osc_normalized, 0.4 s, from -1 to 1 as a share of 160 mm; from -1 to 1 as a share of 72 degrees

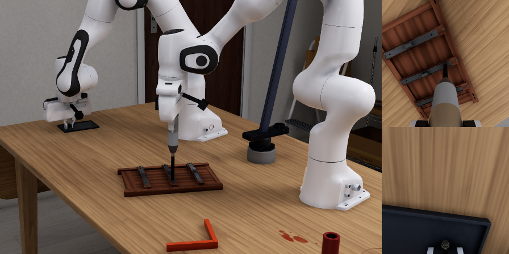R 440 -679 15, 0 1 -100, 100 8 0, 2. L 401 43 213, -1 1 -100, 71 71 0, 32. Camera 1359 1529 774, -54 -78 -31, -83 56 2

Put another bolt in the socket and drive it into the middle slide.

[0.000, 0.000, 0.000, 0.000, 0.000, 0.000, 1.00, 0.000, 0.000, 0.000, 0.000, 0.000, 0.000, 1.00]
